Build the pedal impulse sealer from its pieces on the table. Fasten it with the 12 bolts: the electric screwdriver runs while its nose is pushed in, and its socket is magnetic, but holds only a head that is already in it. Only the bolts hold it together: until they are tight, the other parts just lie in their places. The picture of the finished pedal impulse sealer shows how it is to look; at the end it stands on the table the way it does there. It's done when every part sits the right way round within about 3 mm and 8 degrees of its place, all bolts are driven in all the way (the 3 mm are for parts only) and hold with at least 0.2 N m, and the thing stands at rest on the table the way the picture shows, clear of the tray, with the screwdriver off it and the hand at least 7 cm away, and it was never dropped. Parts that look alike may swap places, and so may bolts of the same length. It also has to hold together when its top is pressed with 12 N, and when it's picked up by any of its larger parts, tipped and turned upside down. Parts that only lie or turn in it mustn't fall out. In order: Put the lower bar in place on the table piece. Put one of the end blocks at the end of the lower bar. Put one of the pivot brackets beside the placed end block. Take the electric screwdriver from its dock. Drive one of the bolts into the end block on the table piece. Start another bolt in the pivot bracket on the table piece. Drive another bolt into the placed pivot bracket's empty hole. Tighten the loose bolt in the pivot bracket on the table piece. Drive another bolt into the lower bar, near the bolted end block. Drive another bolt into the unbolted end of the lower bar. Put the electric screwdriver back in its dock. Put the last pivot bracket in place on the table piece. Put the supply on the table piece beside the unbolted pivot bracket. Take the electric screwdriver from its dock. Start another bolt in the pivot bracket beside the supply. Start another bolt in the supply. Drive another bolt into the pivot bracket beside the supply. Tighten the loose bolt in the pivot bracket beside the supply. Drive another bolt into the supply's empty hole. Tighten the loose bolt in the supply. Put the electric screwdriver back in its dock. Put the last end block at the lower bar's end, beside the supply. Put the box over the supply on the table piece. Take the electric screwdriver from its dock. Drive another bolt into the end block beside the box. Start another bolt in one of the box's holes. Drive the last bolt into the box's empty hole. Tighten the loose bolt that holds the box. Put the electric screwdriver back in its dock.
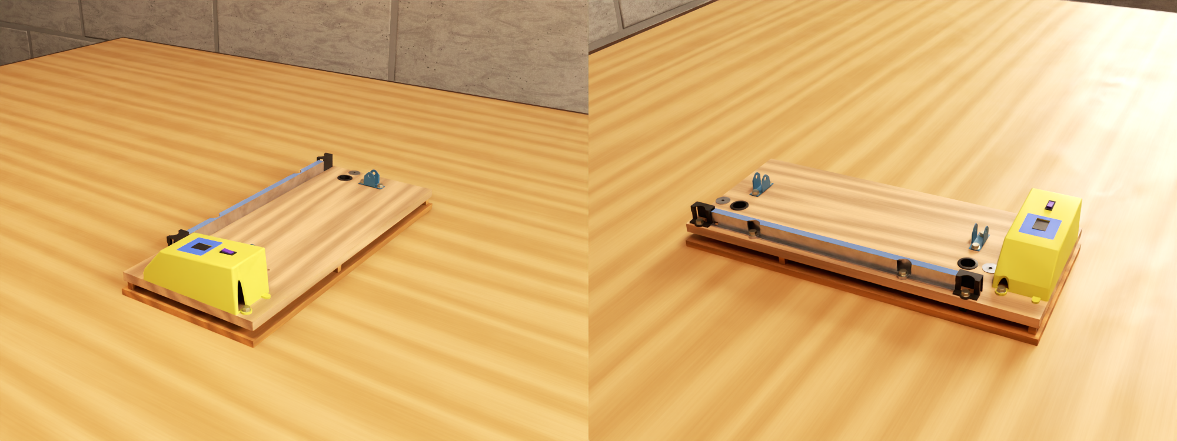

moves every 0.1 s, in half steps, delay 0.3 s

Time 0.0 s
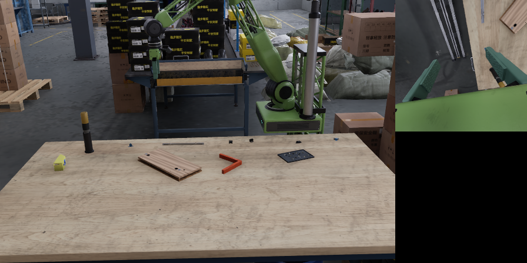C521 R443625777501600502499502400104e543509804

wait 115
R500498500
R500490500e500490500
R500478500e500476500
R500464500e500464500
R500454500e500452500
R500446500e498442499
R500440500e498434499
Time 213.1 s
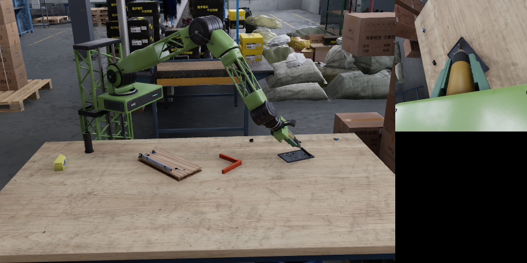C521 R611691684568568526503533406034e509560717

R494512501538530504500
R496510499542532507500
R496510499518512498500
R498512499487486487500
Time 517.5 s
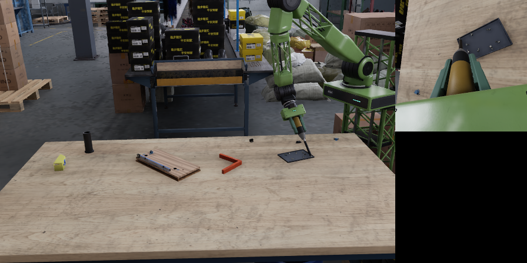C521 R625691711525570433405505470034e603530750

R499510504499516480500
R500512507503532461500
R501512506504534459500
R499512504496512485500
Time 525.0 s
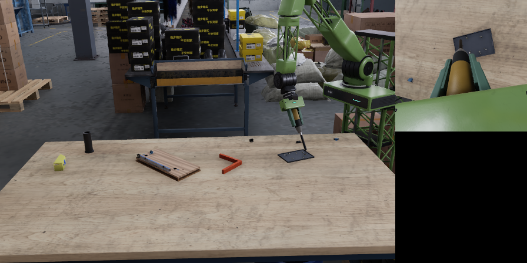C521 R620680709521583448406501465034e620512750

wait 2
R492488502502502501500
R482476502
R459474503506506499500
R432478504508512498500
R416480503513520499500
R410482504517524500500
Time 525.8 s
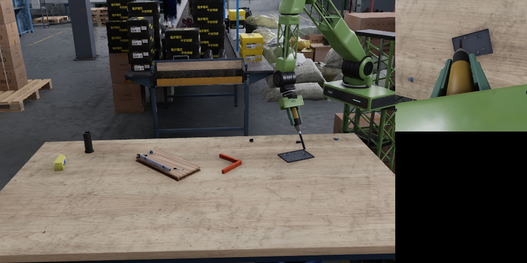C521 R615677710519584450406502467034e622509753

R414486502518526498500
R419488505518526498500
R425488507517524500500
R428488506514522500500
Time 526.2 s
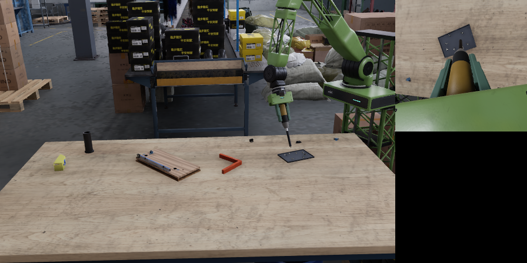C521 R599674710514589457402506481034e622507756

R429488508514520500500
R432488507516520498500
R432488504516522498500
R431488506516522498500
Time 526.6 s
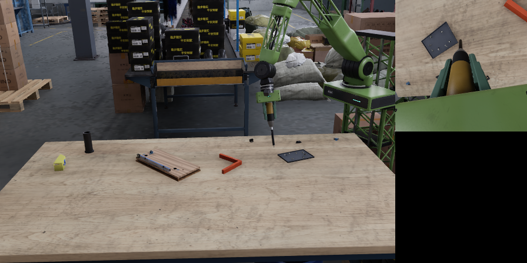C521 R582671712508594466400508499034e621507758

R428486509516522498500
R422486508517524500500
R416486506518526498500
R411486507518526498500
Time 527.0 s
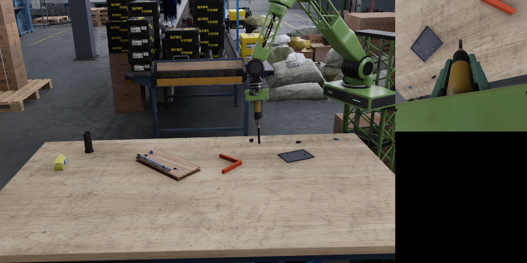C521 R565668714504598478402508519034e619509758

R408484507520526499500
R412484508520526499500
R419490508517524500500
R431490506513518499500
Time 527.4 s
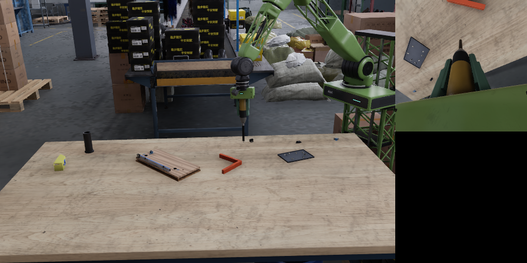C521 R548666716503599490407506537034e613516756

R443488502508512498500
R457490500506508499500
R470494501
R484496499502502501500
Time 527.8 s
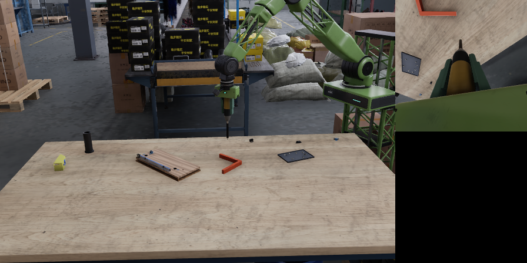C521 R531663717503600502414502551034e606524755

hold
hold
hold
hold
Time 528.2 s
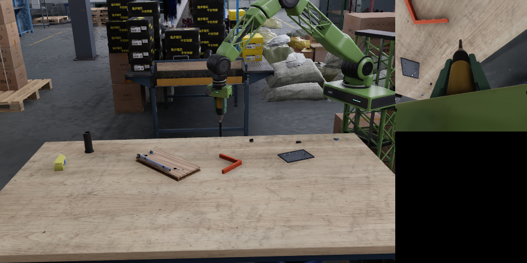C521 R525662718503600504416500554034e604526755

hold
B504498502
B511494505
B520490509
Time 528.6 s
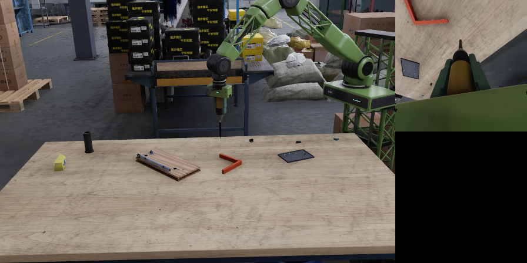C521 R525662717503600504416500554034e604526755

B529486512
B536482515
B542478519
R500498500 B548474521
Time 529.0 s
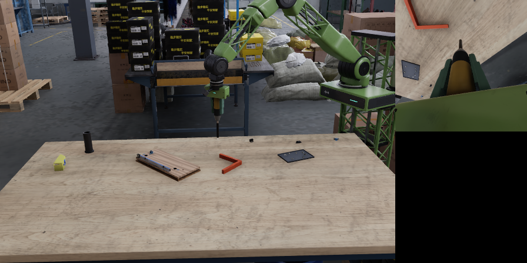C521 R519662712503600504415500552034e597526751

B552471523
B555468525
B557466526
B557465526
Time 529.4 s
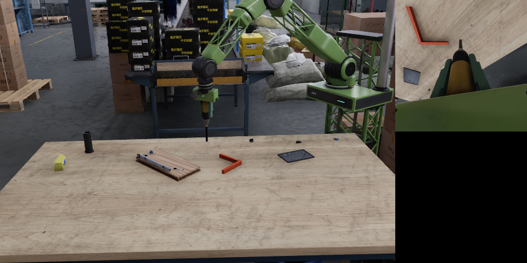C521 R501662698503600504411500546034e578526743

B556463526
B554463526
B551464525
B546465523
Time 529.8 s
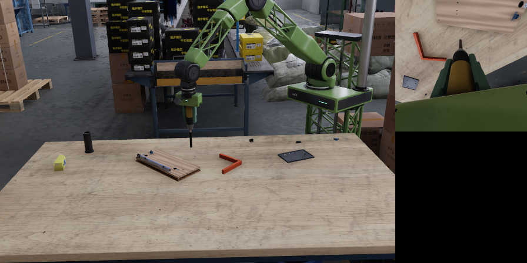C521 R484662684502600505408500539034e555526733

B541468520
B535472517
B529476515
B522481512
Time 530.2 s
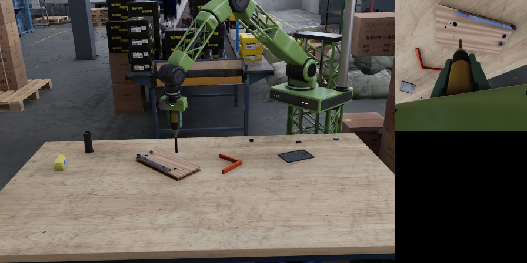C521 R467662669502600505405500532034e536526725

B515487508
B508494504
hold
hold
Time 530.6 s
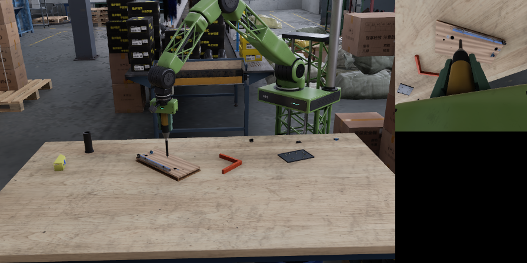C521 R461662664502600505404500529034e526526721

hold
hold
hold
hold
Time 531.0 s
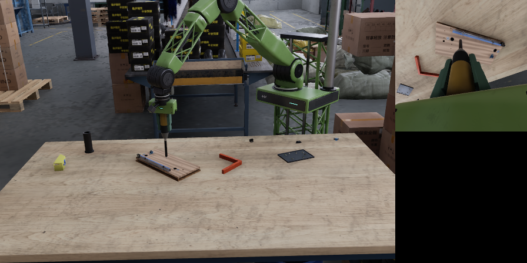C521 R461662663502600505404500529034e526526721

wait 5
R500502500
R500516500
R499526497
R498526496
R499520497
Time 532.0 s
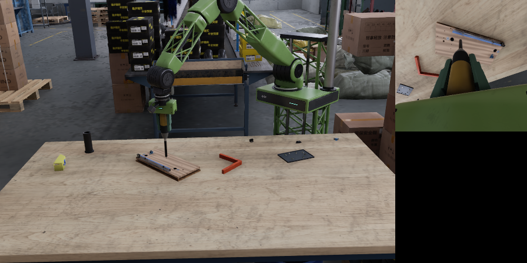C521 R461663663502600505404500529034e525527720

hold
hold
hold
R500498500
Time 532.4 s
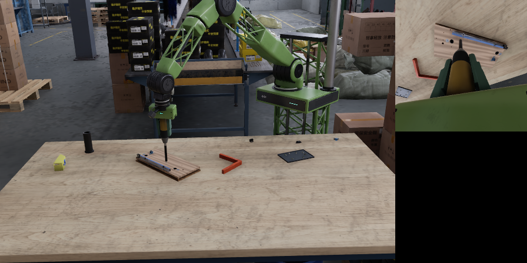C521 R460668663502600505404500529034e524530719

hold
hold
hold
hold
hold
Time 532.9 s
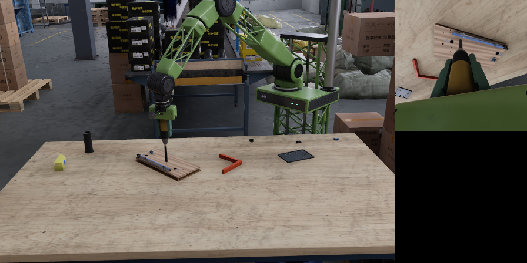C521 R460668663502600505404500529034e524529719

hold
hold
hold
hold
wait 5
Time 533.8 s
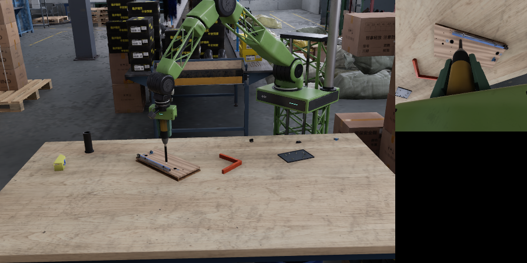C521 R460668663502600505404500529034e524529719

hold
hold
hold
hold
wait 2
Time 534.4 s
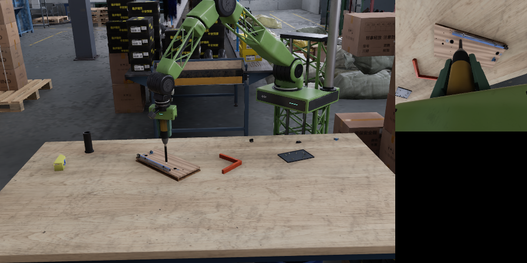C521 R460668663502600505404500529034e524529719

hold
hold
hold
hold
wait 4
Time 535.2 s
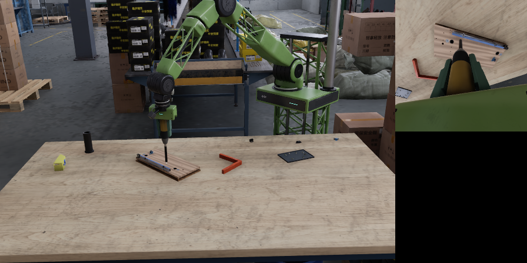C521 R460668663502600505404500529034e524529719

R498500499
R494502498
R488506497
R483510493
R483514493
R485514494
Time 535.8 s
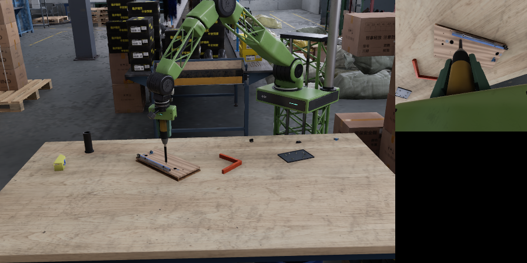C521 R459669662502600505404500529034e523531718

R491510499
R498506503
R502502504
hold
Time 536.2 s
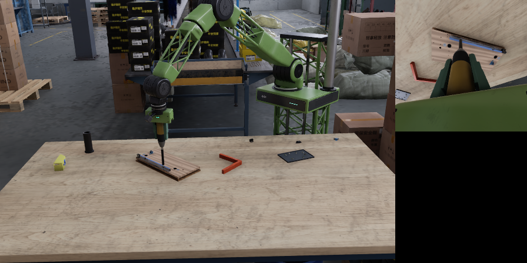C521 R456672661502600505404500529034e521535717

hold
hold
hold
hold
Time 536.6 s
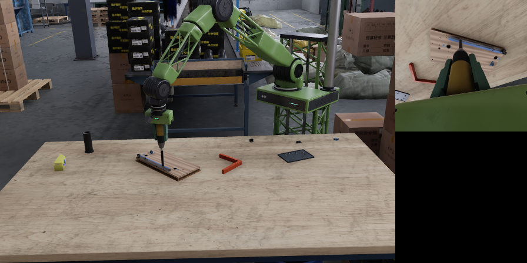C521 R456673662502600505404500529034e521535717

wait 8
R500500500
hold
R500500500
R500500500
R500502500
R500502500
R500502500
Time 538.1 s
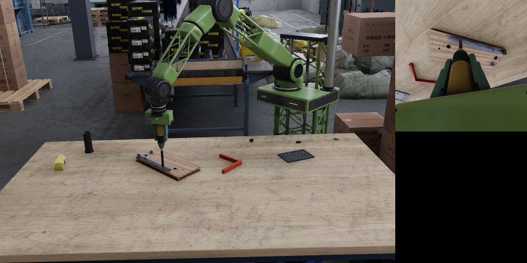C521 R456673662502600505404500529034e521535717

R500502500
R500502500
hold
R500502500
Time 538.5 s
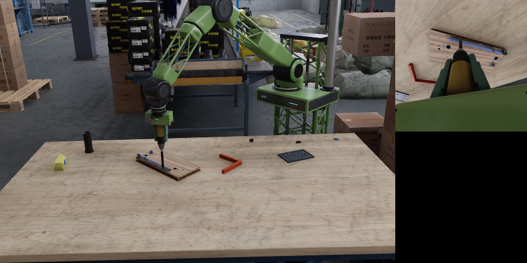C521 R456674662502600505404500529034e520535717

hold
R500502500
R500498500
hold
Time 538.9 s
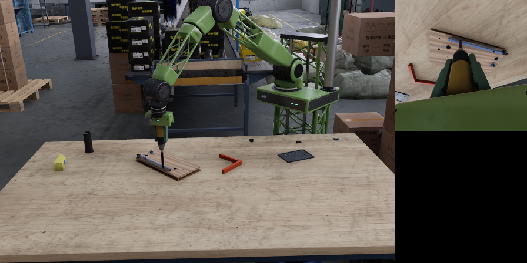C521 R456675661502600505404500529034e520536717

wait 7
R499500502
R497502501
R498502499
R501502496
R502502497
R503502499
R503500502
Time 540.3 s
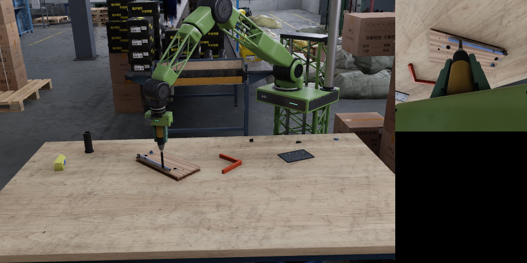C521 R456675661502600505404501529034e520536716

R502500504
R499500504
hold
R498500499
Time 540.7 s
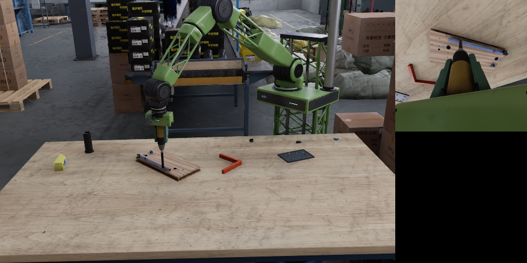C521 R456675661501600504404500529034e520535717

R497500498
R498500496
hold
R501500498
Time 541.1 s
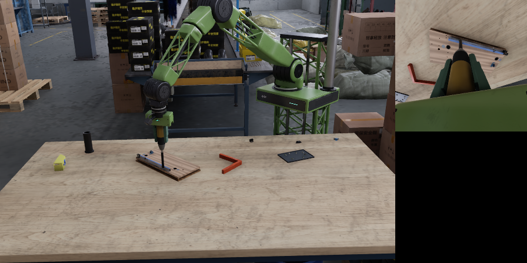C521 R456675662502600505404501529034e520536717

hold
R502500501
hold
R500502500
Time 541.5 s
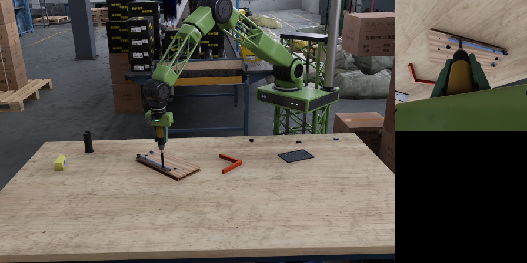C521 R456675661502600505404500529034e520536716

hold
R500504500
R500506500
R500508500
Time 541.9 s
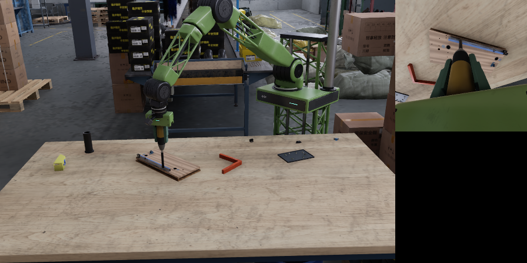C521 R456675662502600505404500529034e520536717

hold
hold
R500506500
hold
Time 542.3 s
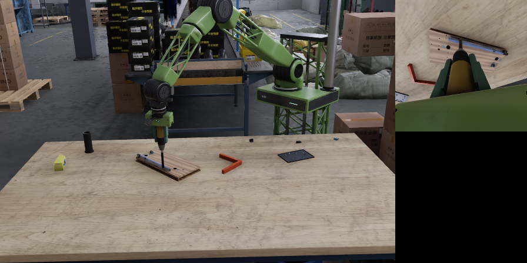C521 R456675662502600505404500529034e520536716

hold
R500506500
hold
hold
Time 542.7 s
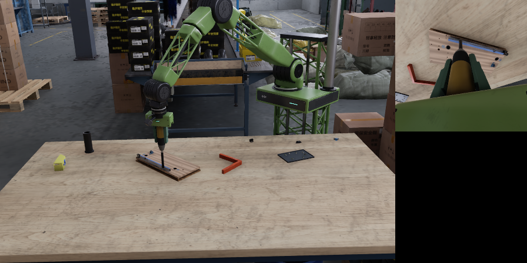C521 R456676662502600505404500529034e520536716

R500506500
hold
R500508500
hold
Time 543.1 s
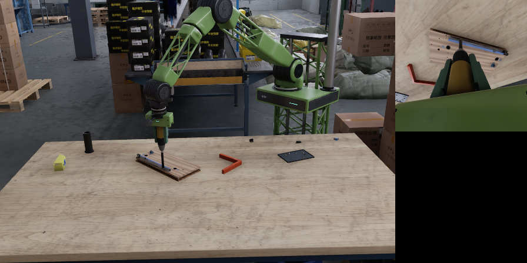C521 R456676662502600505404500529034e520536716

hold
hold
hold
R500508500
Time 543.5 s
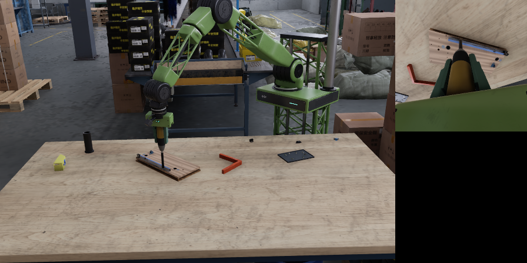C521 R456676662502600505404500529034e520536716

hold
hold
hold
R498508499
